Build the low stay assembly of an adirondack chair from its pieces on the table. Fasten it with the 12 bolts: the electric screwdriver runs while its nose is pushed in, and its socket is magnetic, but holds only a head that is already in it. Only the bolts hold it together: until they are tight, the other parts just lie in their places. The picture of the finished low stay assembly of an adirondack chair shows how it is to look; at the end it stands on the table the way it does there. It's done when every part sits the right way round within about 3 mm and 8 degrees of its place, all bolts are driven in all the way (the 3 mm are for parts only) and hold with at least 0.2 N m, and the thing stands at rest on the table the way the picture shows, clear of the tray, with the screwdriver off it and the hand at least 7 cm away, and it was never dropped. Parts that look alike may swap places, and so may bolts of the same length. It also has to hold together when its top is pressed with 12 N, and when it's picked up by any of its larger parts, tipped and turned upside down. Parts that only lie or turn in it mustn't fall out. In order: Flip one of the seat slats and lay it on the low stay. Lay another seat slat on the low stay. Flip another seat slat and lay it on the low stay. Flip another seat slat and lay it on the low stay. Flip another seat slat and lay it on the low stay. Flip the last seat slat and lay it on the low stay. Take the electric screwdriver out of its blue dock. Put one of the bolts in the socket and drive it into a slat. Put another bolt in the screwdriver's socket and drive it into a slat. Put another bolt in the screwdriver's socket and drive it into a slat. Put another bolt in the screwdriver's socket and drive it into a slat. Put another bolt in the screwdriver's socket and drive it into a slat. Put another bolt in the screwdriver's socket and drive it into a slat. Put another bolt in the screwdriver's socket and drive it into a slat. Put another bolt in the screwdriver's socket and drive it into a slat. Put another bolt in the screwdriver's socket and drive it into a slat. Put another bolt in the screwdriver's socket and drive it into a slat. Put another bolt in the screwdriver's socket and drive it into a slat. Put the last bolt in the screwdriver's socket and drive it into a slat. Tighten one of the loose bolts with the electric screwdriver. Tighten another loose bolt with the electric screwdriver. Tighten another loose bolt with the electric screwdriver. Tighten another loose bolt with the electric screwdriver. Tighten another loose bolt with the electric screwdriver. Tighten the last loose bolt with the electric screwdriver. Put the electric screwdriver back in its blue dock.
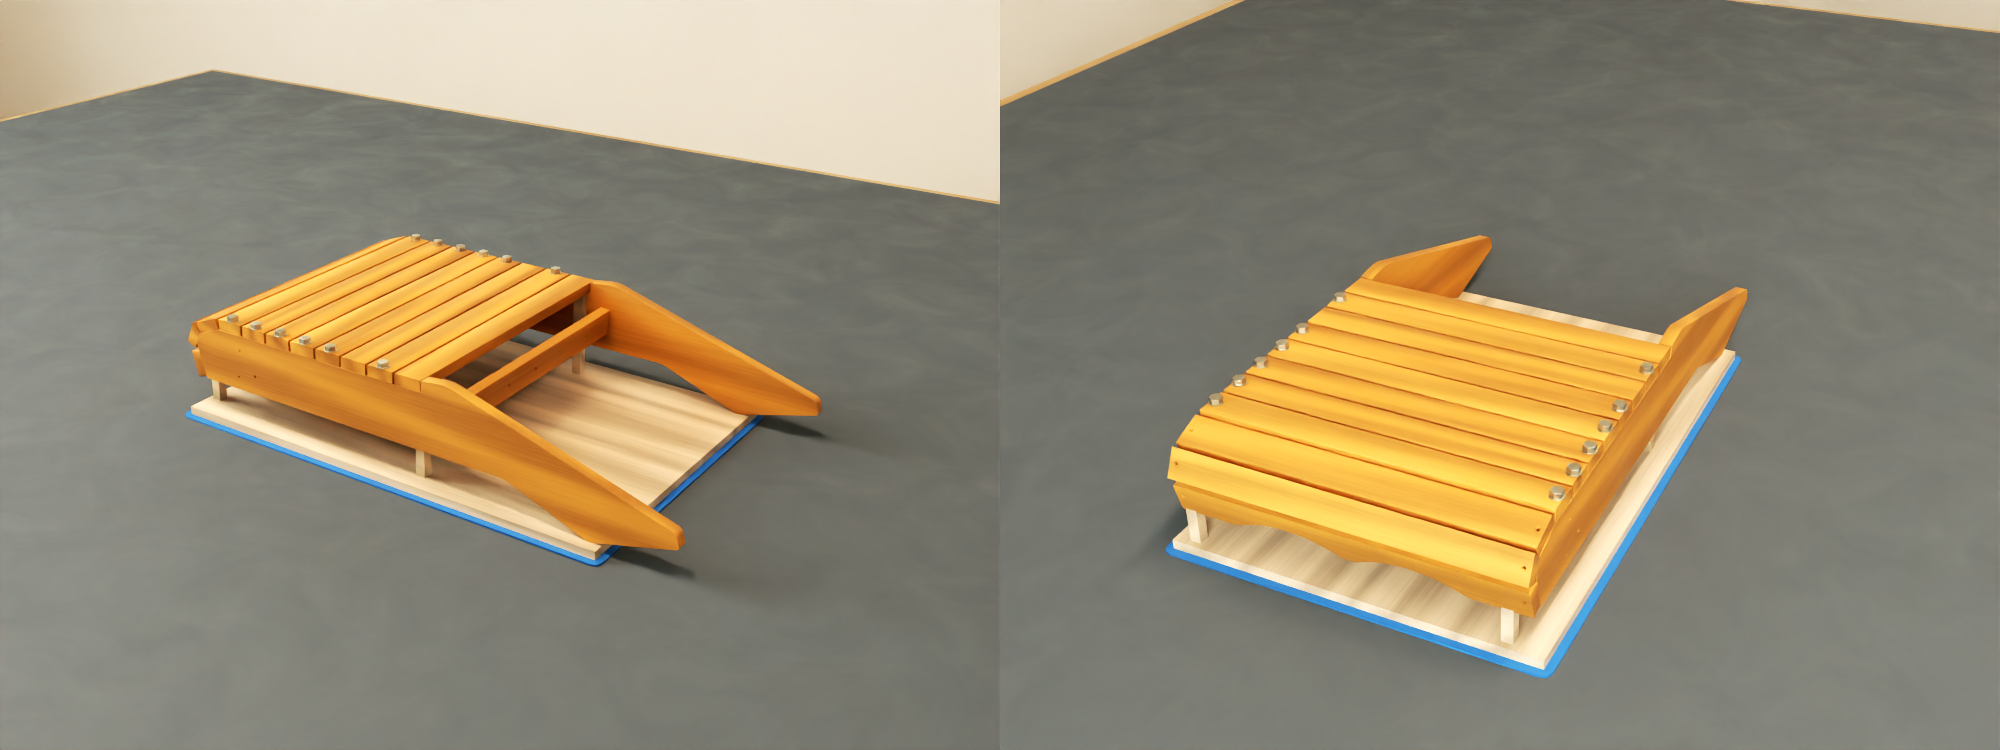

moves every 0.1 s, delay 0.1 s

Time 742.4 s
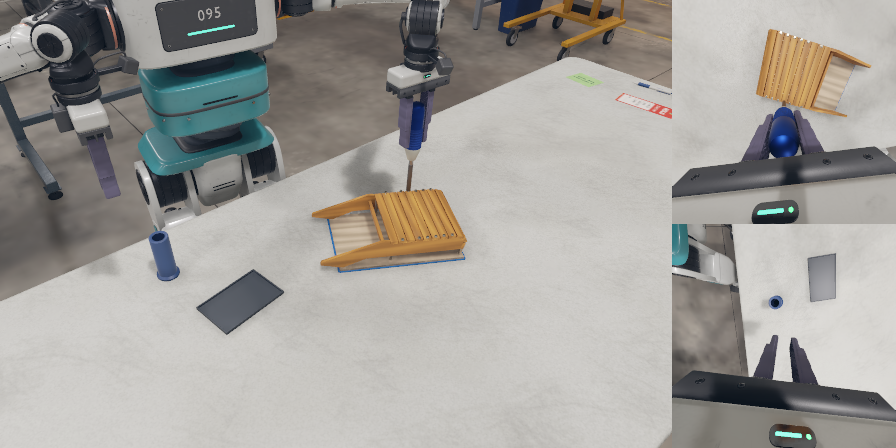C539 R401638439497600498552500414022e330594448 L541654508501600499415501447037e551593582

hold
L500504500
hold
L501504500
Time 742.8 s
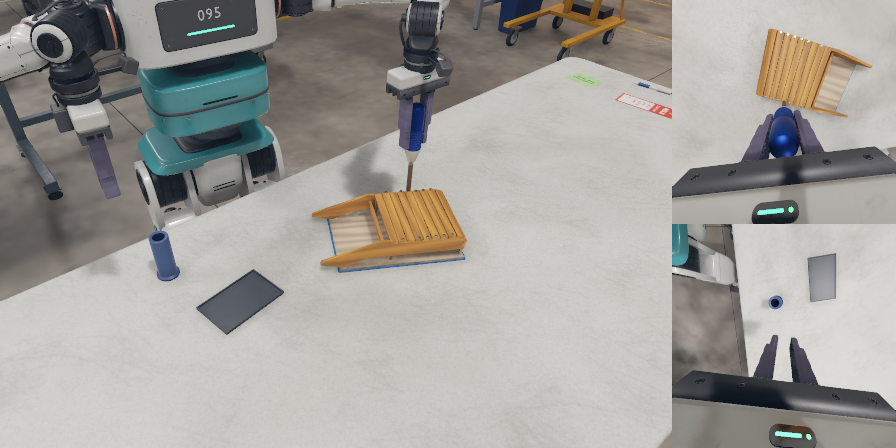C539 R401638439497600498552500414022e330594448 L541655508501600500415501447037e551593582

hold
hold
L500504501
hold
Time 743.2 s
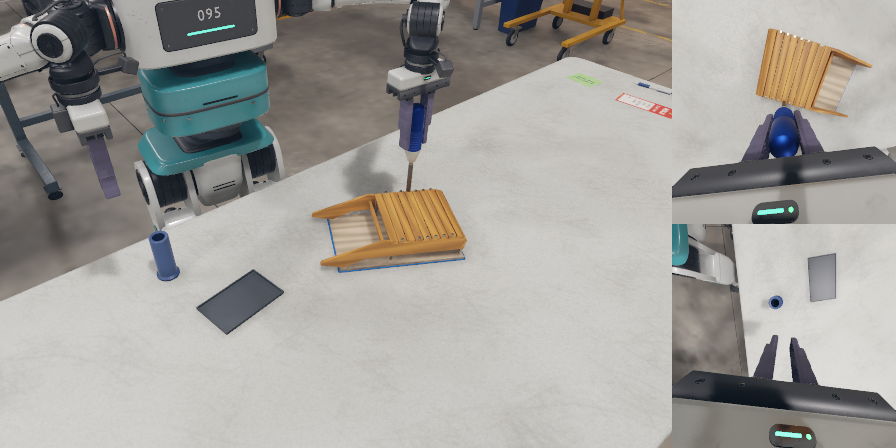C539 R401638439497600498552500414022e330594448 L541655508501600500415500447037e551593582

hold
hold
hold
hold
